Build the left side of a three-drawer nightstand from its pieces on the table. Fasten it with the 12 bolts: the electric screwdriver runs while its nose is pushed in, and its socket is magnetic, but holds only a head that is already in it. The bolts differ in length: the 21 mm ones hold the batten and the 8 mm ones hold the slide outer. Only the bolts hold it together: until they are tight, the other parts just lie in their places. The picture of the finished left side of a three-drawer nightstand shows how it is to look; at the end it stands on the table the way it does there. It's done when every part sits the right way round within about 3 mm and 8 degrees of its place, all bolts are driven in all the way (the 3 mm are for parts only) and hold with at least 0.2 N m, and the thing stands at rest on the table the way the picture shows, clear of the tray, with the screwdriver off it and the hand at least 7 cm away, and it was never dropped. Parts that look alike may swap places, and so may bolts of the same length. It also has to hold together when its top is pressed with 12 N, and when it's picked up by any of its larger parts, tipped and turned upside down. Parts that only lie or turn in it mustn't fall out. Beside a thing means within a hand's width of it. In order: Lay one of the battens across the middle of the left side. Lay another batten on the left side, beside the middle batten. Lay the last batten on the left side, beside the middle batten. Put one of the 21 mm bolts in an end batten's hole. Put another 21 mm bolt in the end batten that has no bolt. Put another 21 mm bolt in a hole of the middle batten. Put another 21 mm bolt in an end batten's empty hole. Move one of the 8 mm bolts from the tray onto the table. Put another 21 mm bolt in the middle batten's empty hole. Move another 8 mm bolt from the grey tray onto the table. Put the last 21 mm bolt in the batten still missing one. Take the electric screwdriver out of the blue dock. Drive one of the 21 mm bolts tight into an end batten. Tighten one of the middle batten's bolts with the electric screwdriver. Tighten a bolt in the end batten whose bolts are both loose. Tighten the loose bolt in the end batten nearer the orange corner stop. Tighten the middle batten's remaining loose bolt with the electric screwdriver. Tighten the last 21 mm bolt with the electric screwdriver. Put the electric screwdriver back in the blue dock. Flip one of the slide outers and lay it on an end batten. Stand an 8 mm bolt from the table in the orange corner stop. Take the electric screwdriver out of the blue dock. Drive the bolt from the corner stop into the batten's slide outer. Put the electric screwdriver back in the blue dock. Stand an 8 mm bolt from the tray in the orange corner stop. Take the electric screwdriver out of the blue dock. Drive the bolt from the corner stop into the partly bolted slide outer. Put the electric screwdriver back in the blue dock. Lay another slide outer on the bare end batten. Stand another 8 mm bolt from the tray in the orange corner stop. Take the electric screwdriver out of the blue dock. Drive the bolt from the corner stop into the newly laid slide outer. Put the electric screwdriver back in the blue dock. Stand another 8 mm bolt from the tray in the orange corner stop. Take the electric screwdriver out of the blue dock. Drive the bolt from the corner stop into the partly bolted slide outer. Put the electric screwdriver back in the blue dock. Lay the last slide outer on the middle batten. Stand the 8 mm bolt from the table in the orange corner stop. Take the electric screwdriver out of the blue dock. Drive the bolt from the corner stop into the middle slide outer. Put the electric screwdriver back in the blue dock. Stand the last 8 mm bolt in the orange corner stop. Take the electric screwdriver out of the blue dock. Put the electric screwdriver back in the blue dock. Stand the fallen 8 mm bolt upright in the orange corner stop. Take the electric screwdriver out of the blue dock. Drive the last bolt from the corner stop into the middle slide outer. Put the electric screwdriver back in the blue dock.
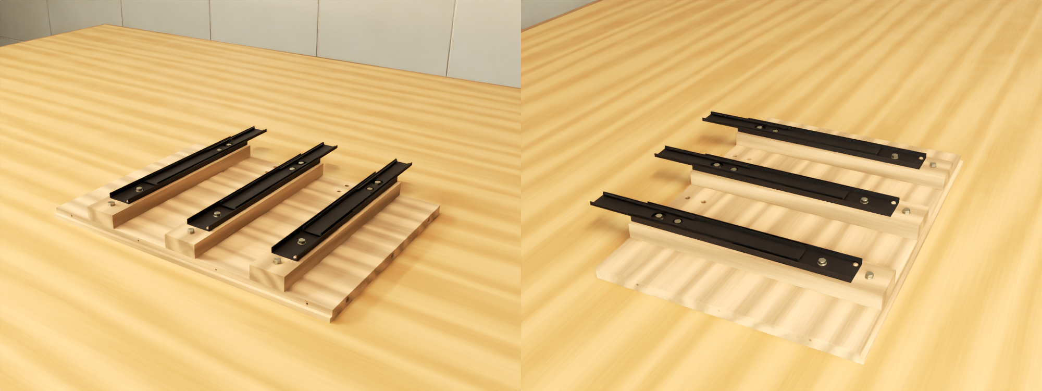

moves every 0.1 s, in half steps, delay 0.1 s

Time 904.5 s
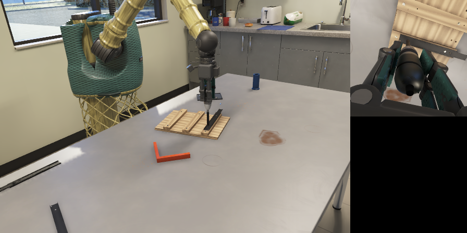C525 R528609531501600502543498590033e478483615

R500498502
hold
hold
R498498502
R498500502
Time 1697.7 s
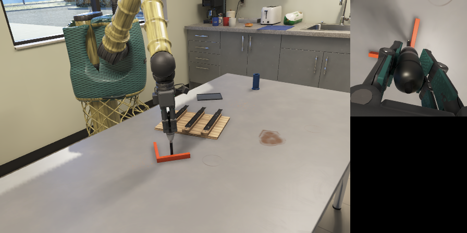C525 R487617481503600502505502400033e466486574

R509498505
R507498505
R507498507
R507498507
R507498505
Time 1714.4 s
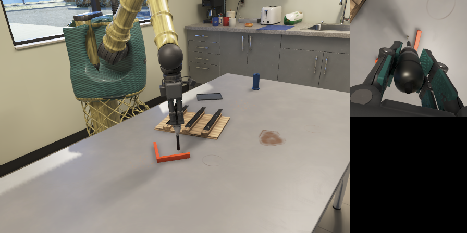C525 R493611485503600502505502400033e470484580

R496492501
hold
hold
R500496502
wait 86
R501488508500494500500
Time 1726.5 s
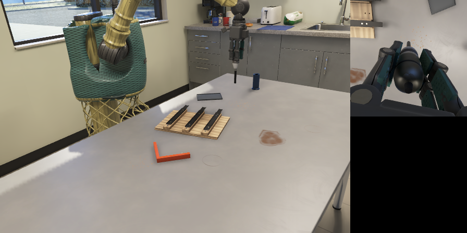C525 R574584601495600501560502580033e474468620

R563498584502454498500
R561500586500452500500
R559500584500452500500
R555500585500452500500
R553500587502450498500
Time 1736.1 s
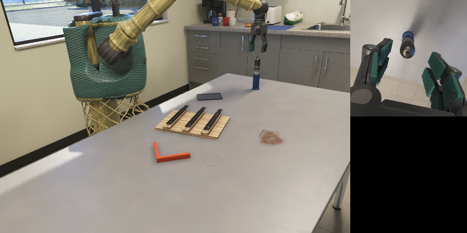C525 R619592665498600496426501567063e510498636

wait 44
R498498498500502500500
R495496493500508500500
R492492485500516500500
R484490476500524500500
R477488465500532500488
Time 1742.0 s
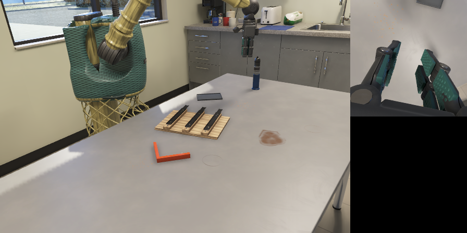C525 R590587622497600500519501598038e484475622

R442500418500548500497
R439500416500548500494
R438502410498548502500
R442506409498546502500
R441510414500546500497
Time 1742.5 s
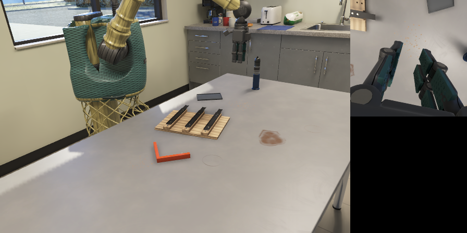C525 R574588597497600502562501579032e474469617

R439508416500546500494
R437508416498546502500e475490483
R439512414498548502500
R443514411498548500500
R442516409500546500500
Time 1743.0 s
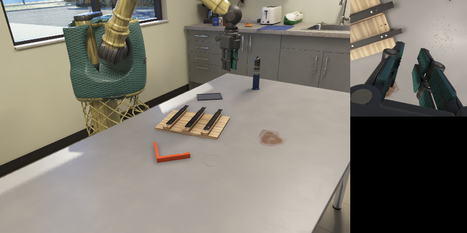C525 R559591576497600503588501548026e468467613

R443516411500546500500
R441518412498546500503
R443518413498546502500
R446518417498546502500
R448524417498546500494
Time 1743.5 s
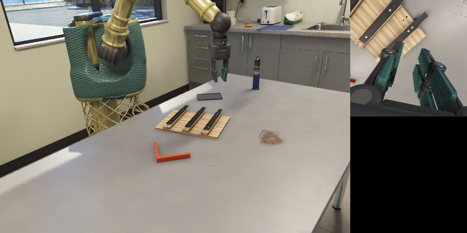C525 R543596551499600504600501504029e465467607

R448528419498548500500
R448526419500548500500
R446526421500546500500e503518465
R444532423498546500500
R447538425498548500500
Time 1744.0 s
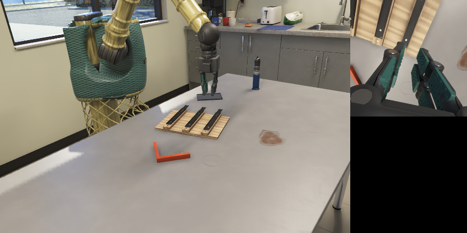C525 R527604526501600504590501456023e467473596

R448544423498548500500
R448550419498546500500
R450552422498546500500
R453554428498546500500
R457558440498546500500e515542451
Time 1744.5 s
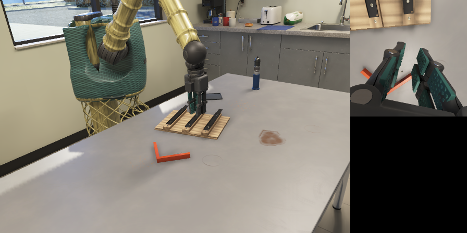C525 R513617504502600503561501421023e472483584

R460566449500542500500
R467572456500538500500
R473572466498532500500
R480562475498526500500
R488546484498518500500
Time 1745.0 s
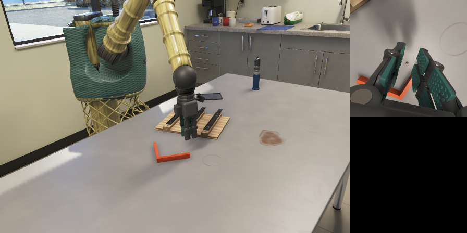C525 R504635492503600502531501405023e476494573

R493532493498512500500
R498522498498508498500
hold
R500500502500500500500
hold
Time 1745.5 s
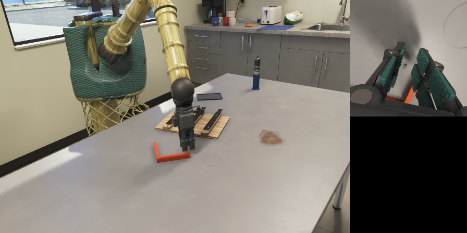C525 R502643489503600501520500402023e478500569

R500498502
hold
hold
hold
hold
hold
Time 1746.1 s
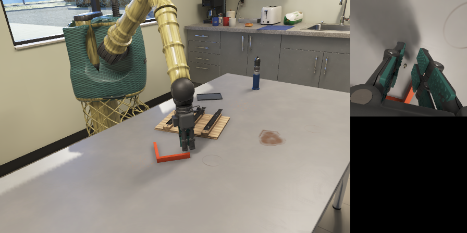C525 R502643489503600501521501402023e478499569

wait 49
R500500502500500500496
R500502500
R500504500500500500494
R500508500
R500510502500500500497
R500512502
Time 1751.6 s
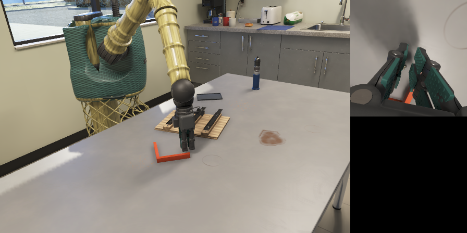C525 R502645489503600501521501402012e478501568

R500510502
R500510500
R498508500
R498508502
R500506502
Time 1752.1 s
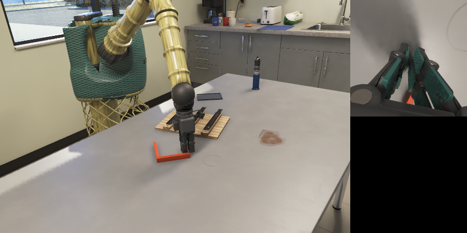C525 R502648489503600501521501402011e479503567

R502506502
R502504502
R500504500
R500498502
R498498500
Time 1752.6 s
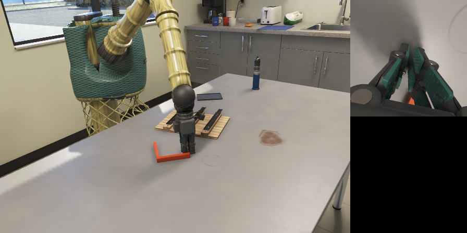C525 R503649489503600501521501402011e479503567

hold
hold
R500498502
hold
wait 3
R498498500498502500489
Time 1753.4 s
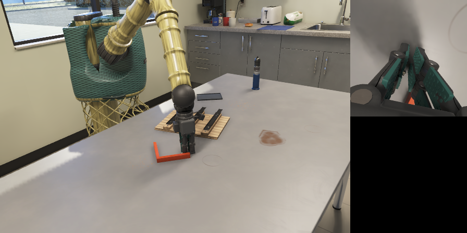C525 R502649489503600501521501402011e479503567

hold
R498498502500500500500
hold
hold
hold
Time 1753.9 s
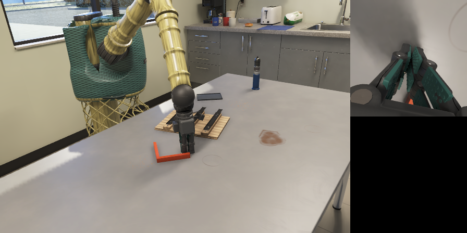C525 R502649489503600501520500402006e479503567

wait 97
R500496500
R500490500
R500482502
R501472506500498498500
R500464512500494498500
R499460522502488498500
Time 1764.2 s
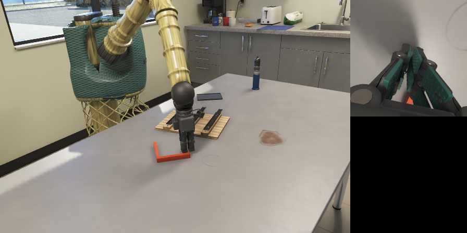C525 R502646489504600501521500402006e478501568

R501458532503480495500
R498458541505472491500
R495460547506462489500
R492464556508452489500
R492468558510446486500
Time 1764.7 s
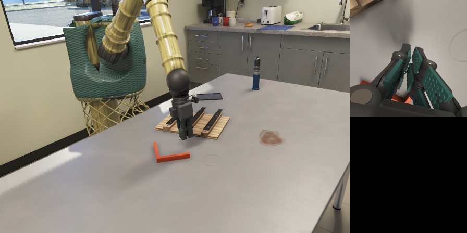C525 R501634500510599507547501412006e462486570

R490474554512442486500
R487480548514438488500
R484486543517436490500
R483488537519434491500e431514453
R482490531519434493500
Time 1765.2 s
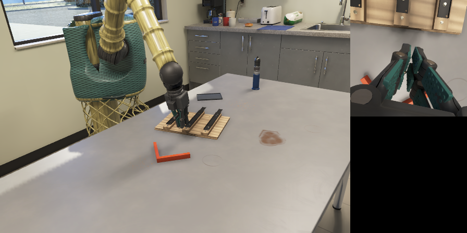C525 R498628513513596526588501452006e440484561

R484492527520436495500
R483492523520436497500
R482494519520436499500
R480496515521436503500
R482498515521436505500
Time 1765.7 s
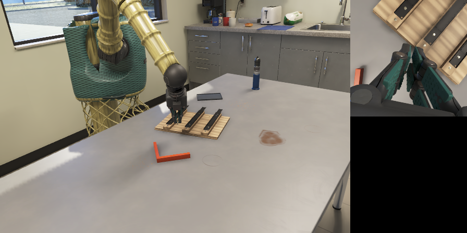C525 R493626520494589546599501512006e435491552

R483496510519436507500e521532479
R483496507518436510500
R482496505516436512500
R482498503514436514500
R484500500514436514500e549516505
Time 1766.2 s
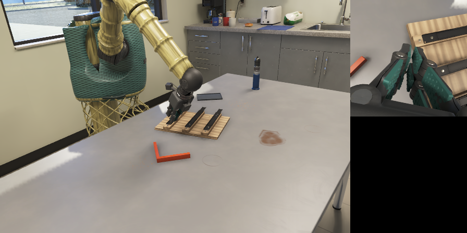C525 R488625521458578545574501567006e444498549

R483500496512436516500
R482500490509436517500e553506519
R482502488505436520500
R482502488503434520500e551496531
R484502484501434520500
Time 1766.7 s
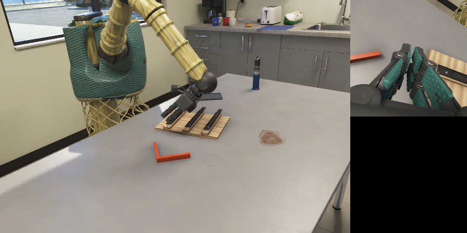C525 R483625519426565516522501598006e458499555

R485504480501434518500
R486508476497436519500e544490538
R488508473495436519500
R487510467492434517500e545488544
R491510463490434516500
